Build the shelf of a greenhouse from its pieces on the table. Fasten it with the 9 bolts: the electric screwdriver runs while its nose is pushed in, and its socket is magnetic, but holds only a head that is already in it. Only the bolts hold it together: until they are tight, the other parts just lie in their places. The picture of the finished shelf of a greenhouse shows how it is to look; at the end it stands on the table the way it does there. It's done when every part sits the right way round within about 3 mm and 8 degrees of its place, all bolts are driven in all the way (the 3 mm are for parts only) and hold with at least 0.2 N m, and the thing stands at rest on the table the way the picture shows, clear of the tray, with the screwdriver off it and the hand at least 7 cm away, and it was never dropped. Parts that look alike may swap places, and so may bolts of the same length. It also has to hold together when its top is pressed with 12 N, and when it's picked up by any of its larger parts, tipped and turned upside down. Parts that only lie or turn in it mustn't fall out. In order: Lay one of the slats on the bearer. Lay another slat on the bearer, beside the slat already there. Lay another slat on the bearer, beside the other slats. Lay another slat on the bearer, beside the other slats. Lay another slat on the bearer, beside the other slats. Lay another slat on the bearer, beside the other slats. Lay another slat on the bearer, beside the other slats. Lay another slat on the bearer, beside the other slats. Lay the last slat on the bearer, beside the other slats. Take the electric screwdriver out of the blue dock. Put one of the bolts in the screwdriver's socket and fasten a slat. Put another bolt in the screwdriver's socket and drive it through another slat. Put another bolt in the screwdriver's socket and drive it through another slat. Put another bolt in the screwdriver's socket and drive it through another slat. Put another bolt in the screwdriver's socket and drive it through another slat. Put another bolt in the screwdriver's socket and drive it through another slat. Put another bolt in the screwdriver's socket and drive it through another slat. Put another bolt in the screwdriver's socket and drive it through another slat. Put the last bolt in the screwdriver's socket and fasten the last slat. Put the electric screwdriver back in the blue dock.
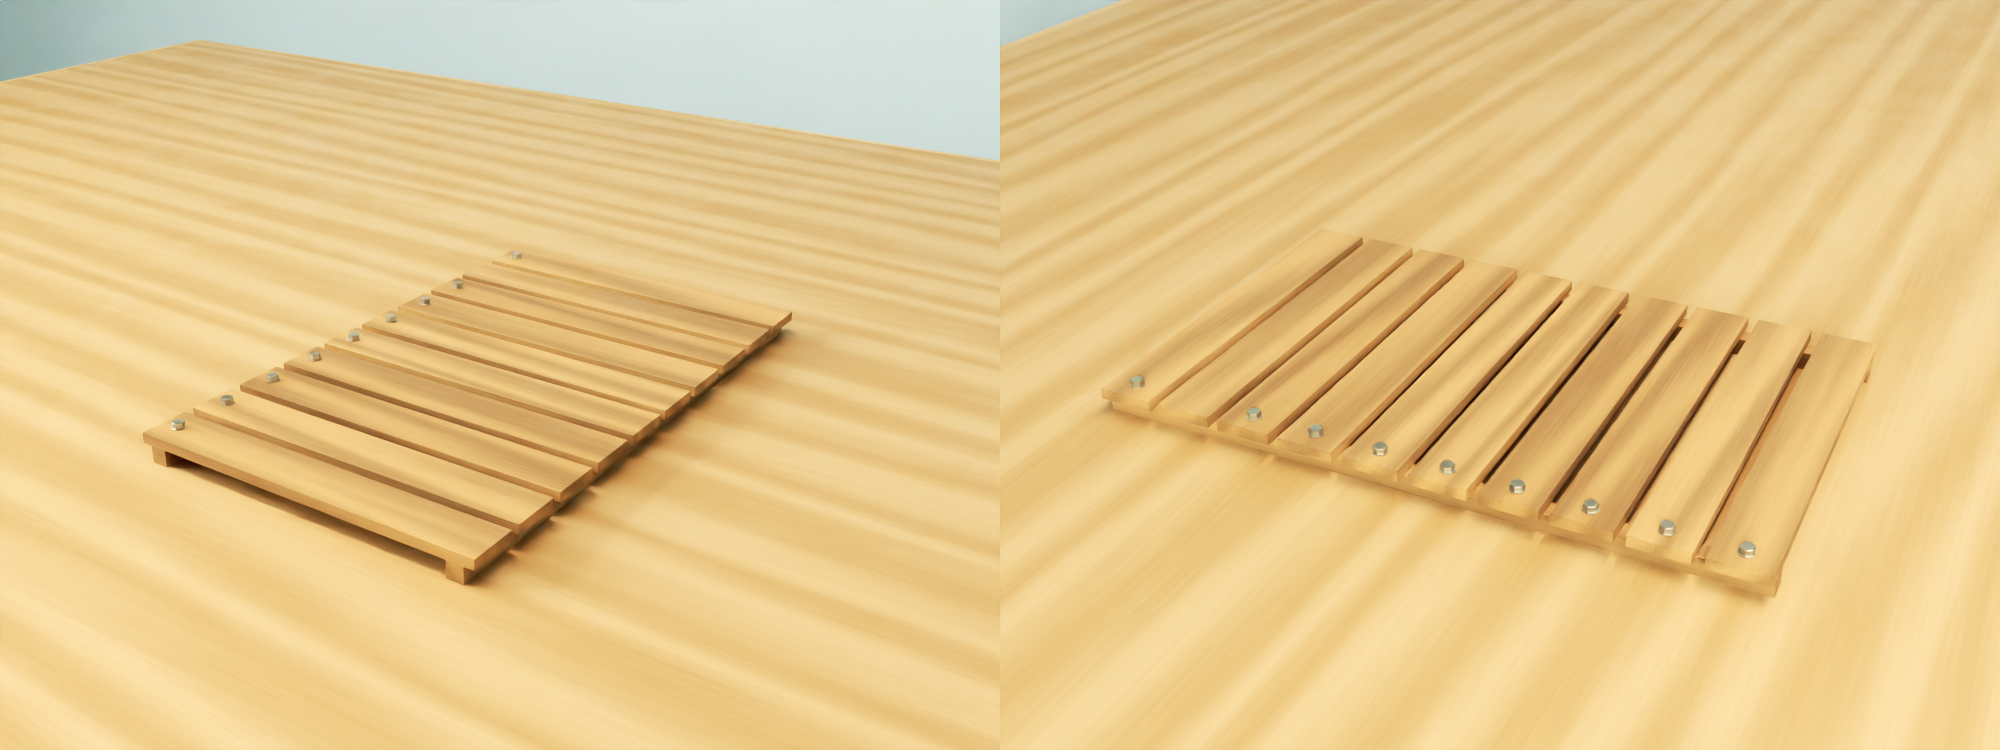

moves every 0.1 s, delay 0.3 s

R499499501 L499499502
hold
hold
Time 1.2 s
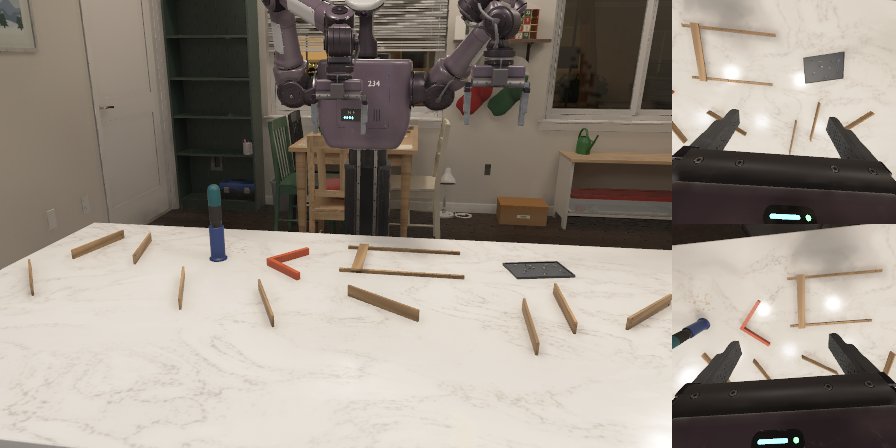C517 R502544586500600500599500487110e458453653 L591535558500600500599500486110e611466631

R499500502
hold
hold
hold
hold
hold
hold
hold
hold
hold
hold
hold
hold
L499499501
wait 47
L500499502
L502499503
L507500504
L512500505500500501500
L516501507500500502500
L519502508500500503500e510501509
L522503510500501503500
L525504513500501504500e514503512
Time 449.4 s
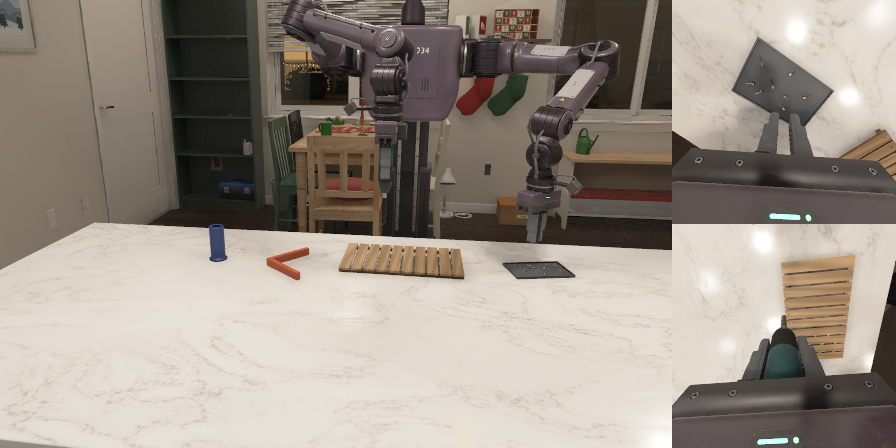C517 R529565554500600500514500599033e479475605 L625609565500600500421500439013e669501611

L493507492499456500500e490508491
L492507493499456500500
L492507493500456500500
L492508493500456500500
L493507492500457500500
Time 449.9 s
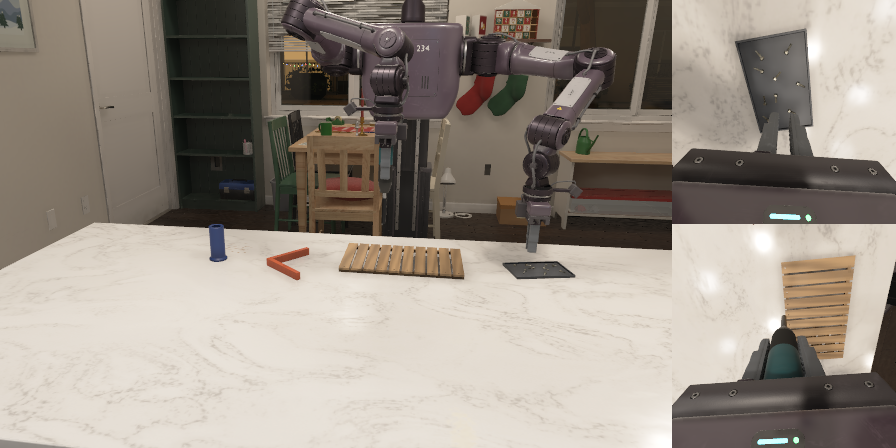C517 R529565554500600500514500599033e479474605 L621613561500600500493500400013e665505607

L493507492500459500500e489509491
L494506494500464500500
L495503496500474500500
L496501498500484500500
hold
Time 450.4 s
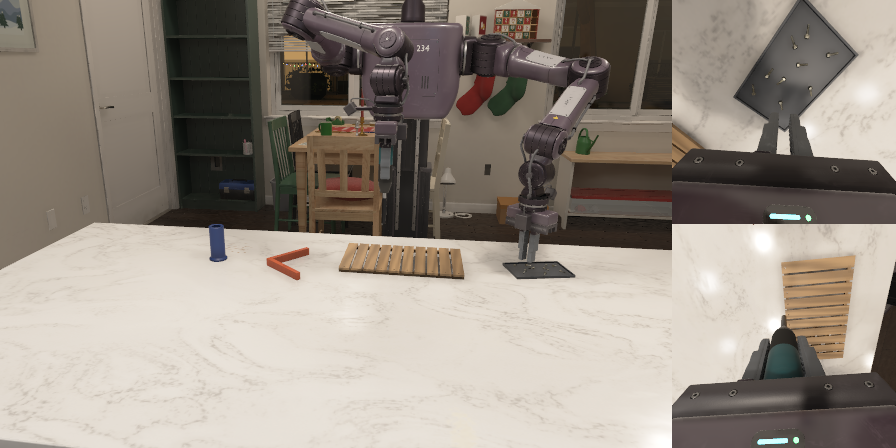C517 R529565554500600500514500599033e479474605 L618618556500600500562500422013e660511603

hold
L500499502499500500500
hold
hold
hold
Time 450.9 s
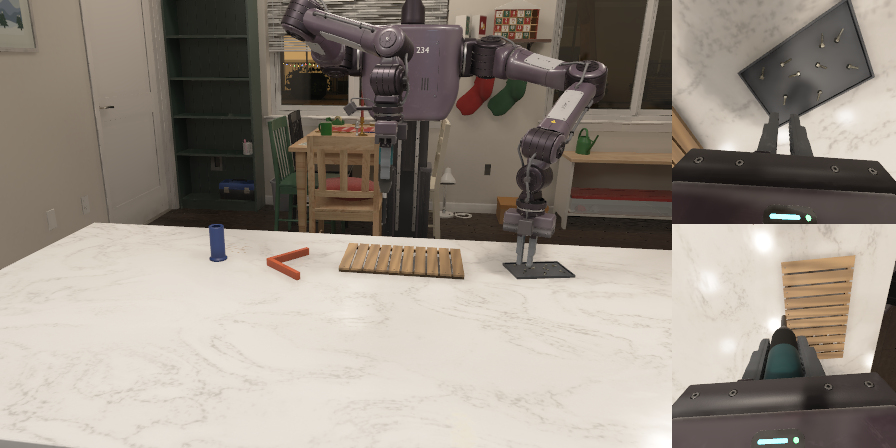C517 R529565554500600500514500599033e479474605 L616620554500600500585500448013e659513602

hold
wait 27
L501503504500503499500
L502508507500507499500
L502511506500506500500
L501510504
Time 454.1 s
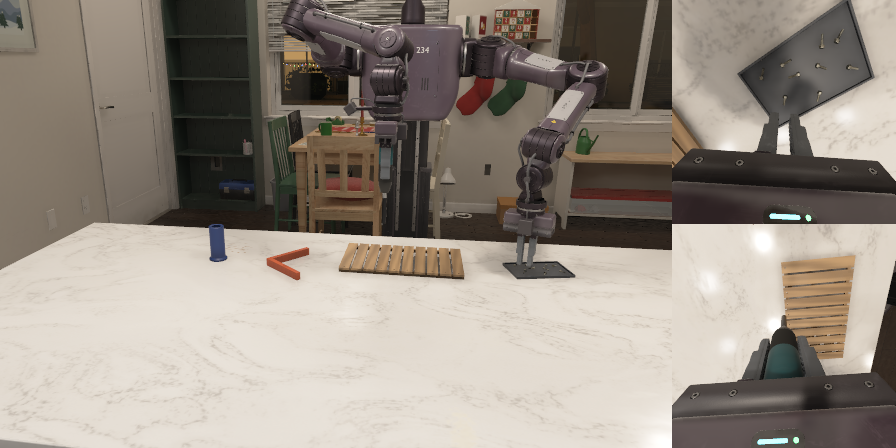C517 R529565554500600500514500599033e479474605 L616620554500600499585500447013e659513603

L499508503
L499505502
L499502501
L500501501
L500501501
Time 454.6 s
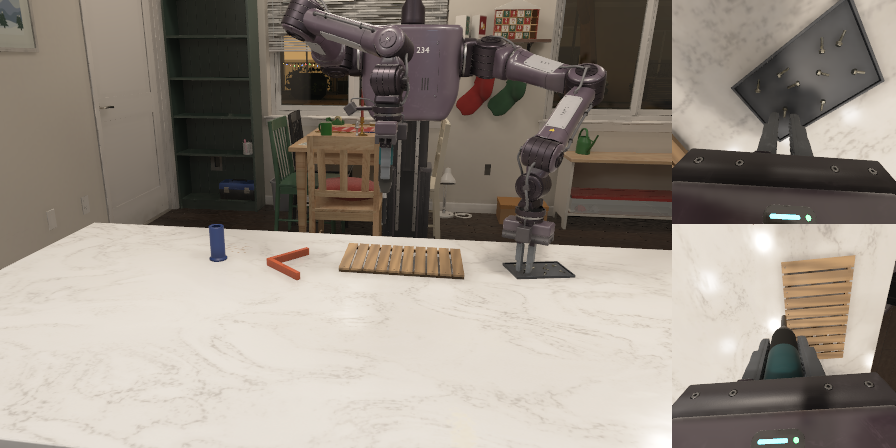C517 R529565554500600500514500599033e479474605 L617625556500600500581500442013e659515603

L500501501
L500501501
L500501501
hold
hold
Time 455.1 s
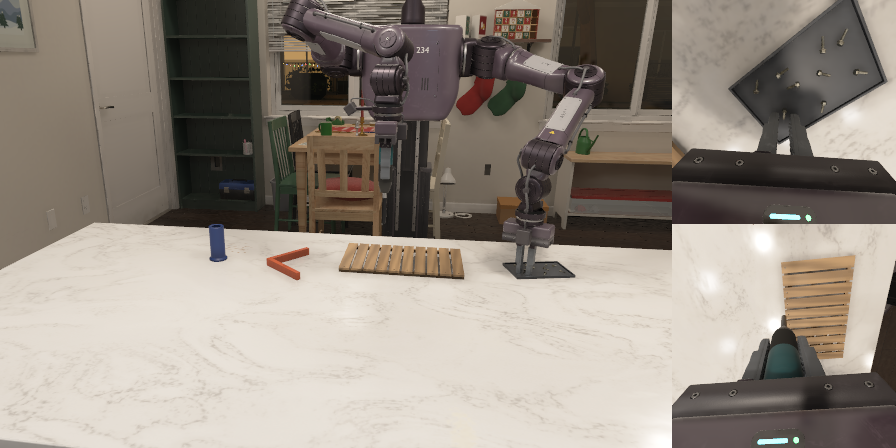C517 R529565554500600500514500599033e479474605 L617627556500600500581500442013e658516603

L499501501500500500497
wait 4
L500501502500500500497
hold
L500501502500500500497
hold
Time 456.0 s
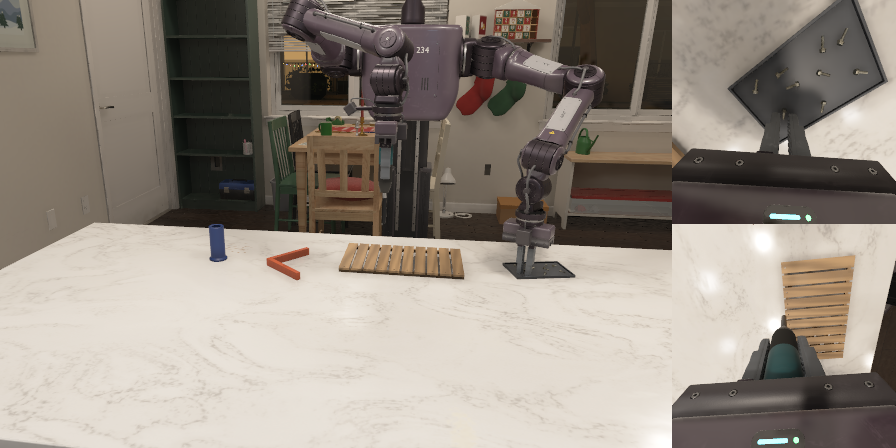C517 R529565554500600500514500599033e479474605 L617627556500600500581500442009e658516603

hold
L500501502500500500508
hold
hold
hold
hold
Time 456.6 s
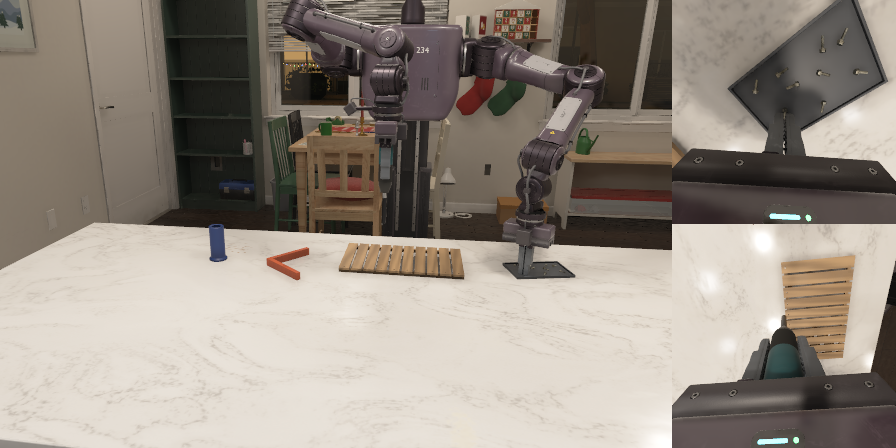C517 R529565554500600500514500599033e479474605 L617627556500600500581500442002e658516603

hold
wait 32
R499499501 L499499502500501499500
R499501501 L499494502500502499500
R499504501 L496486501500506500500
R499507502 L490477501500516500500
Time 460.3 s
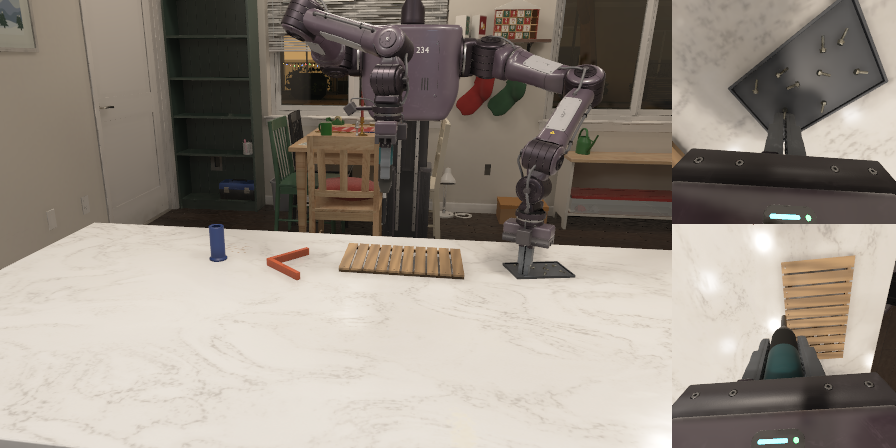C517 R529565554500600500514500599033e479474605 L617627556500600500581500442002e658516603

R498509502 L484472502500528500500e496485493
R498509502 L478472502500540500500
R499507502 L474477502500548500500
R499503502 L473485503500551499500
R499500502 L473492502499551498500e479491484
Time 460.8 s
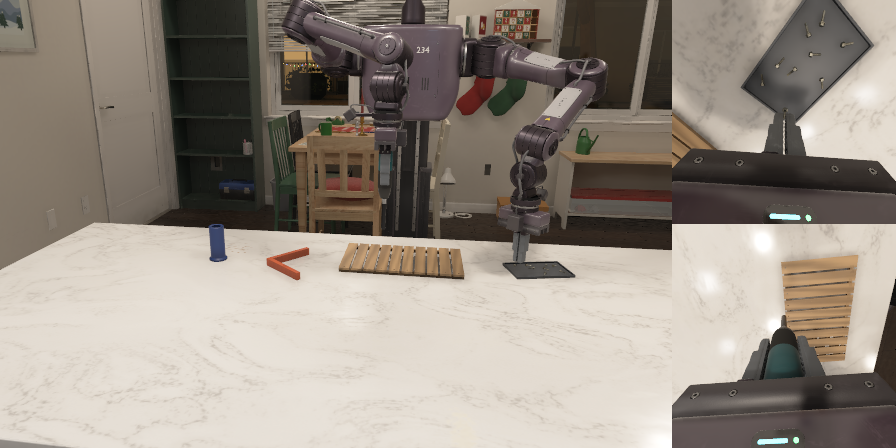C517 R529569554500600500514500599033e479476605 L612617556500600500558500419002e659511602

L474496502498551496500
L474498501496550493500
L475499500492550489500e469492483
L476498498488549487500
L475498498485548488500
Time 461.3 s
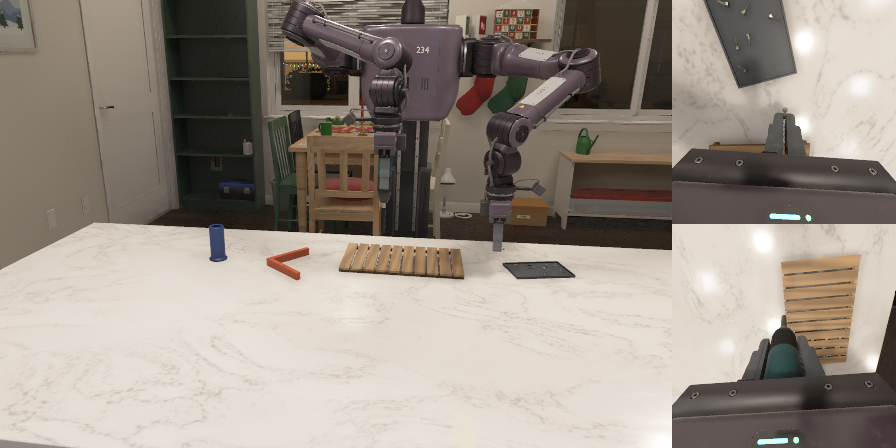C517 R529571554500600500514500599033e479478604 L598611556504600497466498406002e650505595

R500499502 L474499498484547491500
L473498498482547495500
L473497498482546498500e511498504
Re504500499 L473497499483543501500
L473497500484542504500
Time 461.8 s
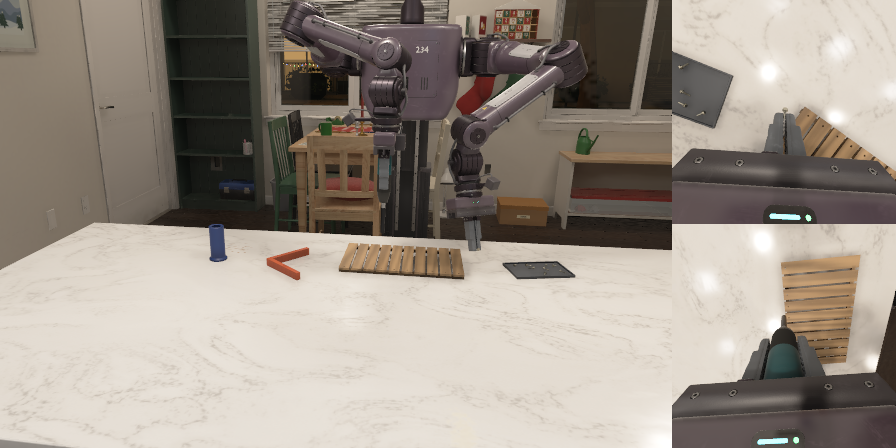C517 R529571554500600500514500599033e479478604 L584611554508593465404497472002e638501588

L472495500485541507500
L472497502486539509500
L470495503487540511500e515513508
Re503501498 L467494505487544514500e524530514
L463493507487541519500e520542516
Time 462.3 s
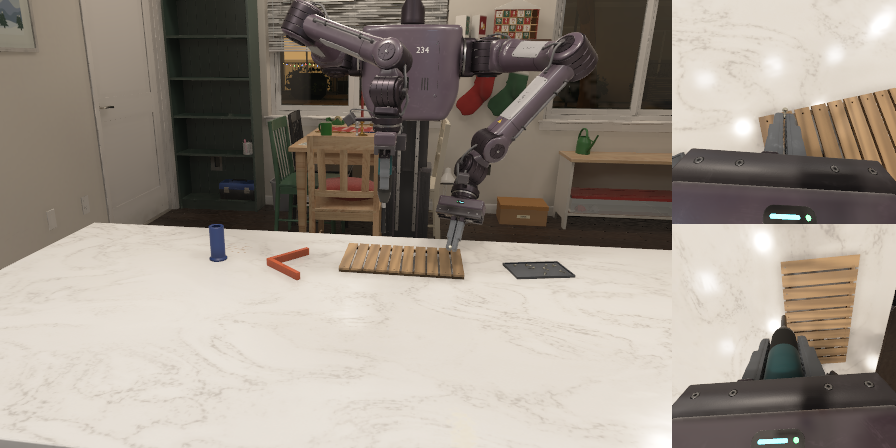C517 R529571554500600500514500599033e479477604 L569610554467578447414498551002e644497590

L461492505486532525500e505550514
L458496505487521528500e492562513
L455498502489509530500
L458501502492502526500
L465502501494500519500
